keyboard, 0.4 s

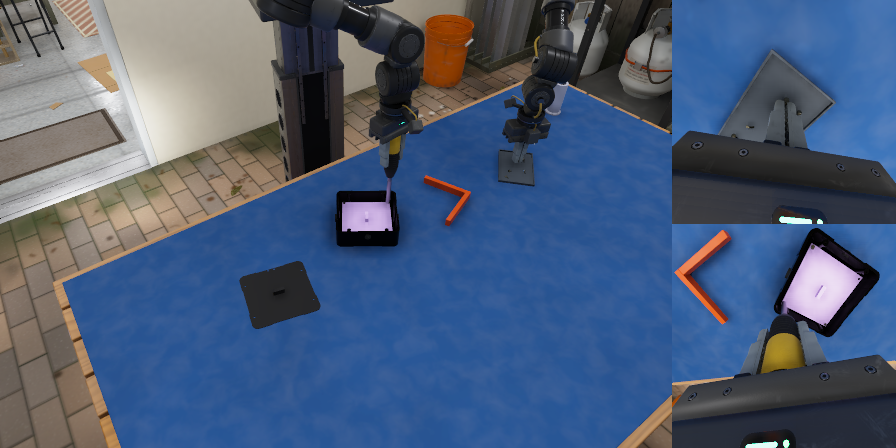R 118 705 946, 0 100 -1, -77 0 -64, 36. L 504 856 1140, -1 100 0, 98 1 19, 2. Base. Camera 873, -1 70 72, 100 2 0

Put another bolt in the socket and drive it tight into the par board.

R> r5 x36 L> r17 x2
